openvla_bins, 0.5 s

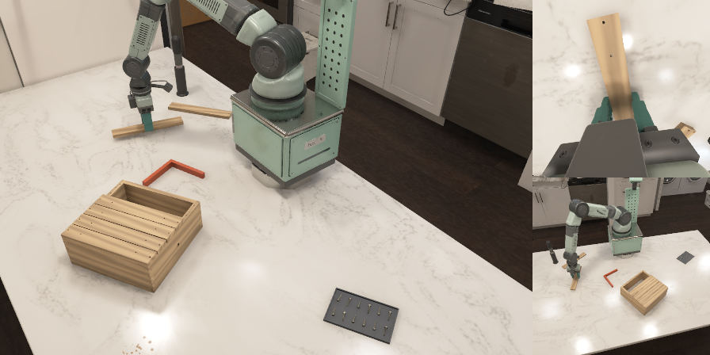R -407 -183 1651, 0 78 62, -37 -58 73, 37. Camera 913, 0 -78 -62

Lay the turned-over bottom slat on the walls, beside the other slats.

148 134 46 125 142 146 74
